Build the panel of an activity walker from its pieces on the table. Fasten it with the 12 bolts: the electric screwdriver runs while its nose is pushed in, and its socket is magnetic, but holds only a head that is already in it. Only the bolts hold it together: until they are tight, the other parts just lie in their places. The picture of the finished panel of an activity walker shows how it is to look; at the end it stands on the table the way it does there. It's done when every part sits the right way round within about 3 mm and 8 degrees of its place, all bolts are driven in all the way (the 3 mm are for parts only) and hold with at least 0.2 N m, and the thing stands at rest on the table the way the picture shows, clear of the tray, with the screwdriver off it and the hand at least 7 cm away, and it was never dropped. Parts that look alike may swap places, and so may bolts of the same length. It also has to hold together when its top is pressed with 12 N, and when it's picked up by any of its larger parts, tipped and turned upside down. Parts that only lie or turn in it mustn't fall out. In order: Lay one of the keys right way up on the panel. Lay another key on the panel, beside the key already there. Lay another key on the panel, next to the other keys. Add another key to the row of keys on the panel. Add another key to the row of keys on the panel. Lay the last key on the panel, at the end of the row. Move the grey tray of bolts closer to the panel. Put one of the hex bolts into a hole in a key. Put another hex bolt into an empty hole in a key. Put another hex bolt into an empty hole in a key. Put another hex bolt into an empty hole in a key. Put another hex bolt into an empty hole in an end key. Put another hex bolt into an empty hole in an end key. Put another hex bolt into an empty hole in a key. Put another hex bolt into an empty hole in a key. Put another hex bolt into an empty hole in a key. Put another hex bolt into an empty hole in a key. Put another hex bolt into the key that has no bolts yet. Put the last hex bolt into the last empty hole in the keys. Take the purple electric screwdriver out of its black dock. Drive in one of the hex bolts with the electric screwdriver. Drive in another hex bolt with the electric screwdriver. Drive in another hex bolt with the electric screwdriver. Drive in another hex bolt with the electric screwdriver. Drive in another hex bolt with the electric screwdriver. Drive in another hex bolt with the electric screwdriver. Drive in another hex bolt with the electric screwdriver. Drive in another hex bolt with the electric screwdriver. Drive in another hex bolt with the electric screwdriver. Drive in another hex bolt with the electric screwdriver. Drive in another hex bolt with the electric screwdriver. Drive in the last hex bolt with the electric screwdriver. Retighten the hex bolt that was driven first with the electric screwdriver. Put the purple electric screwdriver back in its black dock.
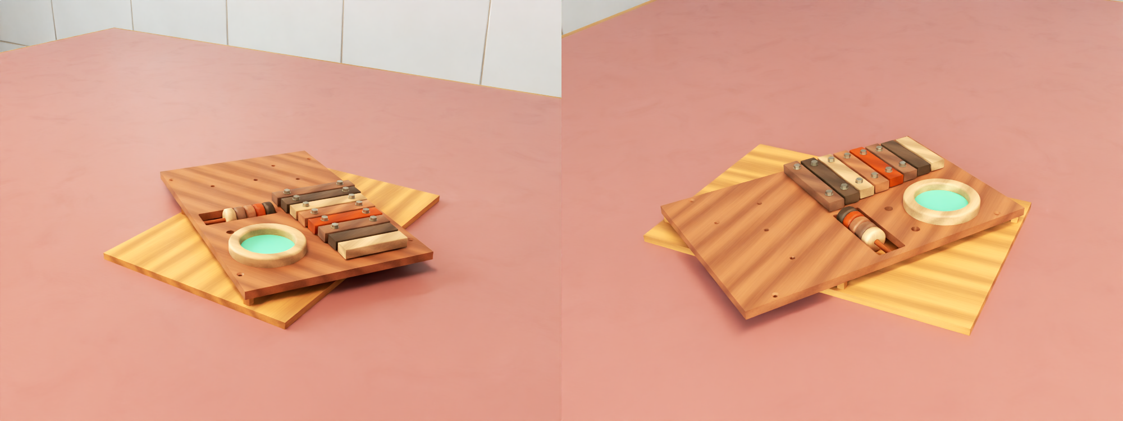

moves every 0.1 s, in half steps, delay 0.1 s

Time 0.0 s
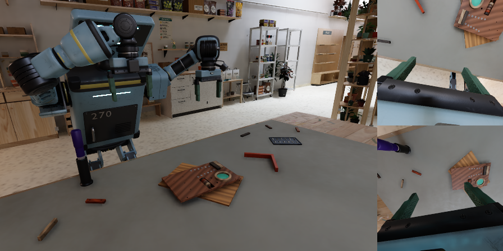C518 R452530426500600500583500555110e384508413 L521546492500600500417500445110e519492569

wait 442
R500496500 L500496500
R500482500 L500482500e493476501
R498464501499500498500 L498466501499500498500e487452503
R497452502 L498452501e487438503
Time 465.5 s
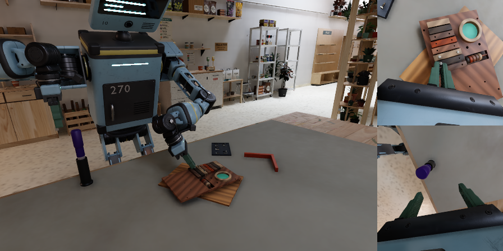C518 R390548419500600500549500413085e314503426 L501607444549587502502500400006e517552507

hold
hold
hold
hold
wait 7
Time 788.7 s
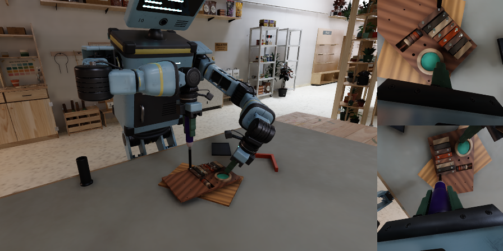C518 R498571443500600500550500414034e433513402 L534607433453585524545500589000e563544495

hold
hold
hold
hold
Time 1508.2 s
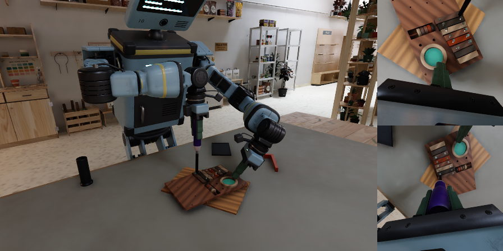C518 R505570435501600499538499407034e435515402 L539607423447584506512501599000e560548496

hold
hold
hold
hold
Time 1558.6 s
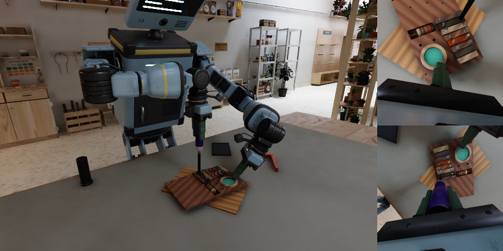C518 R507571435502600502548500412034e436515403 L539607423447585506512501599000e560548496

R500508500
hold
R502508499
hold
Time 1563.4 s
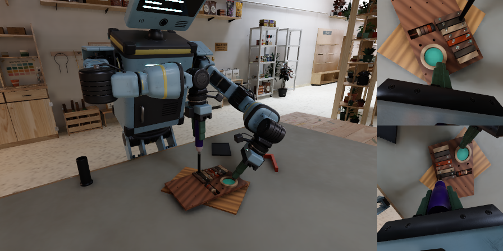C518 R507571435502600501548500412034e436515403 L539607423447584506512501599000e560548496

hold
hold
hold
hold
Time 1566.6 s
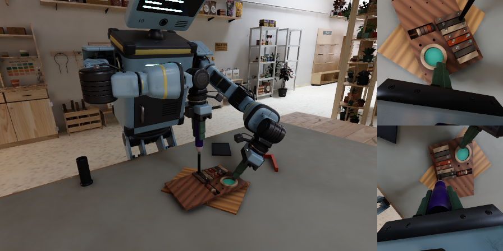C518 R507571435502600501548500412034e436515403 L539607423447584506512501599000e560548496

hold
hold
hold
hold
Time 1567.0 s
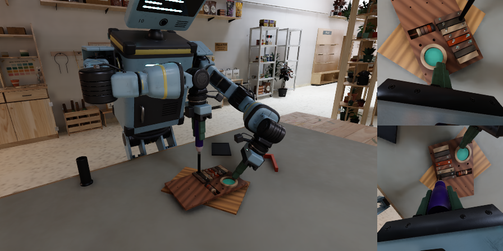C518 R507571435502600501548500412034e436515403 L539607423447584506512501599000e560548496

hold
hold
hold
hold
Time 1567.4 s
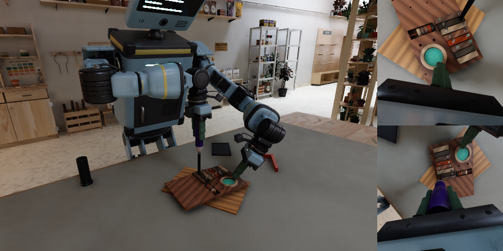C518 R507571435502600501548500412034e436515403 L539607423447584506512501599000e560548496

hold
hold
hold
hold
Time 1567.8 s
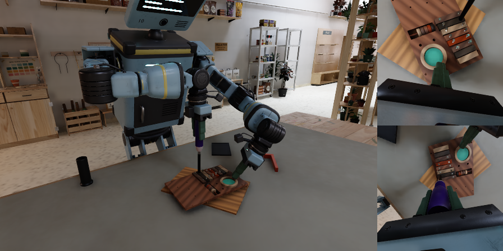C518 R507571435502600501548500412034e436515403 L539607423447584506512501599000e560548496

hold
hold
hold
hold
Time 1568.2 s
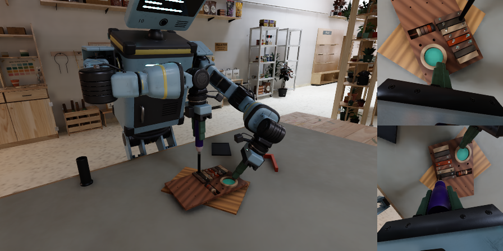C518 R507571435502600501548500412034e436515403 L539607423447584506512501599000e560548496

hold
hold
hold
hold
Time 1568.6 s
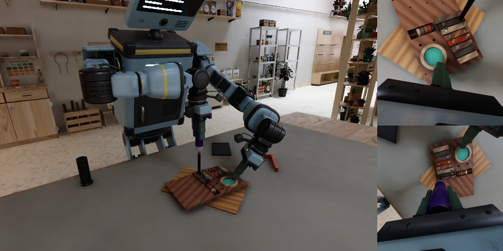C518 R507571435502600501548500412034e436515403 L539607423447584506512501599000e560548496

hold
hold
hold
hold
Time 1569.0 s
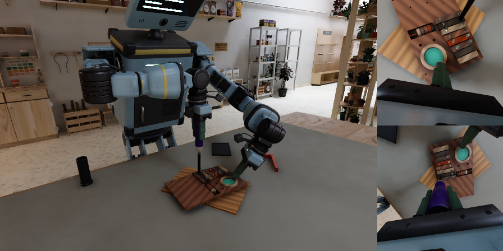C518 R507571435502600501548500412034e436515403 L539607423447584506512501599000e560548496

hold
hold
hold
hold
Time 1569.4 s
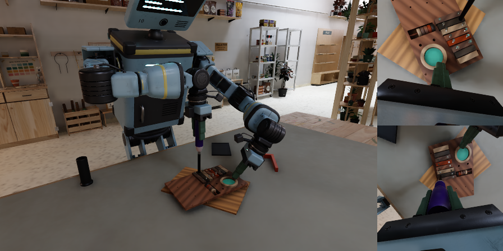C518 R507571435502600501548500412034e436515403 L539607423447584506512501599000e560548496

hold
hold
hold
hold
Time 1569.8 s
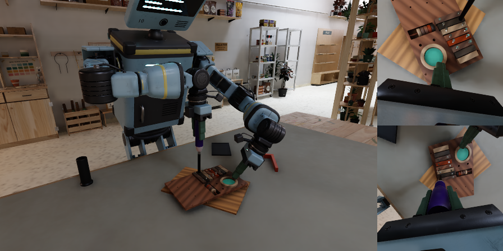C518 R507571435502600501548500412034e436515403 L539607423447584506512501599000e560548496

hold
hold
hold
hold
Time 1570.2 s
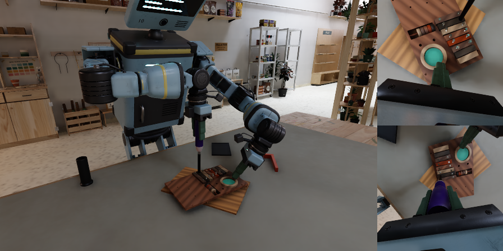C518 R507571435502600501548500412034e436515403 L539607423447584506512501599000e560548496

hold
hold
hold
hold
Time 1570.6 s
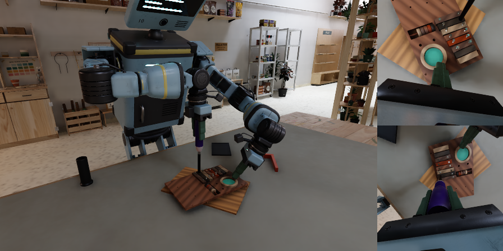C518 R507571435502600501548500412034e436515403 L539607423447584506512501599000e560548496

hold
hold
hold
hold
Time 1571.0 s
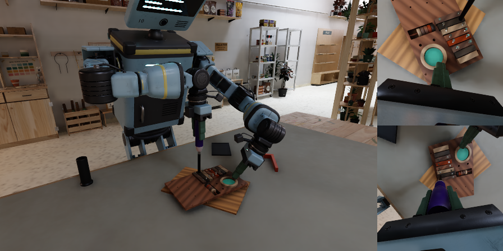C518 R507571435502600501548500412034e436515403 L539607423447584506512501599000e560548496

hold
hold
hold
hold
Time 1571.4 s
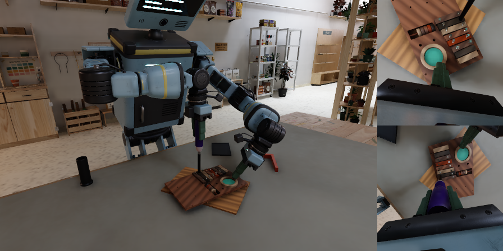C518 R507571435502600501548500412034e436515403 L539607423447584506512501599000e560548496

hold
hold
hold
hold
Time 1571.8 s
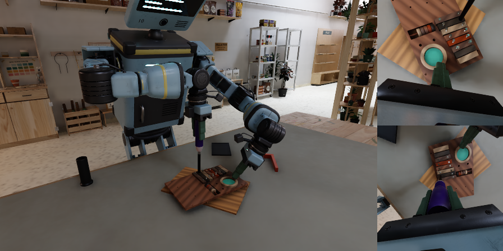C518 R507571435502600501548500412034e436515403 L539607423447584506512501599000e560548496

hold
hold
hold
hold
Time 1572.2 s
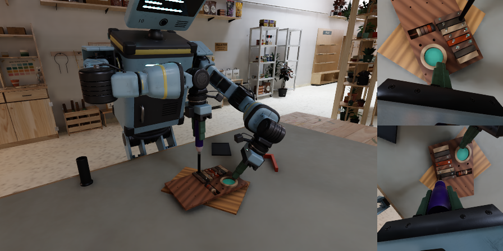C518 R507571435502600501548500412034e436515403 L539607423447584506512501599000e560548496

hold
R502496499
R502494499
R502492499
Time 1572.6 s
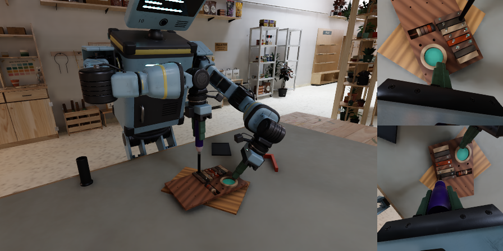C518 R507571435502600502548500412034e436515403 L539607423447584506512501599000e560548496

R500490500
R500490500
R503492495500506500500
R507496489500512500500
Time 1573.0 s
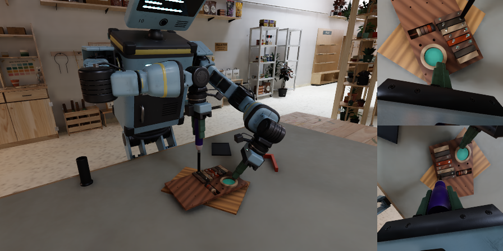C518 R507569435502600502548500412034e435515403 L539607423447584506512501599000e560548496

R509498483500524500500
R513496474500538500500
R515496470500544500500
R515496470500544500500
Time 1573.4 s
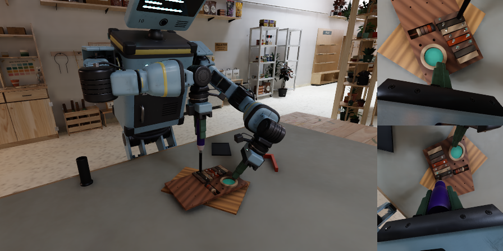C518 R509569432502600501531501405034e436514403 L539607423447584506512501599000e560548496

R513496474500536500500
R509498483500524500500
R505498491500512500500
hold
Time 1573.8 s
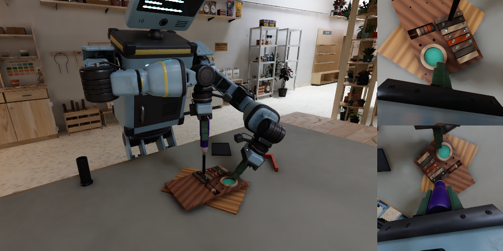C518 R511568426503600501504501400034e437514403 L539607423447584506512501599000e560548496

hold
R500500500500500500500
hold
hold
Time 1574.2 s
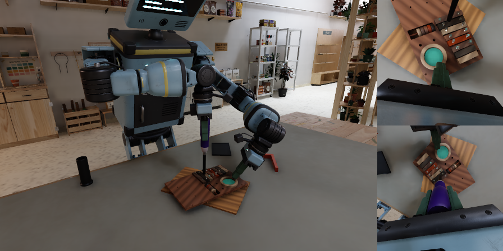C518 R512568426503600501502501400034e437514403 L539607423447584506512501599000e560548496

hold
hold
R502498499
hold
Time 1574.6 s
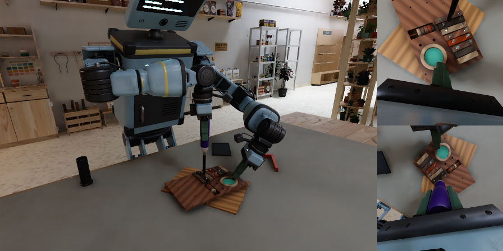C518 R511568426503600501503501400034e437514403 L539607423447584506512501599000e560548496

hold
hold
R502500499
hold
